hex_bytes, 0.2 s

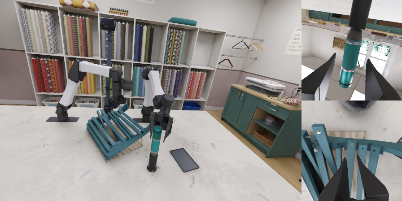R -216 422 846, 2 100 -1, 63 -1 78, 22. L 76 410 540, -25 21 -94, 97 0 -26, 62. Camera 556, 4 37 93, 99 -11 0

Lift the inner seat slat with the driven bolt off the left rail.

6397527517A36E58F3B4E8008008018008008002BC
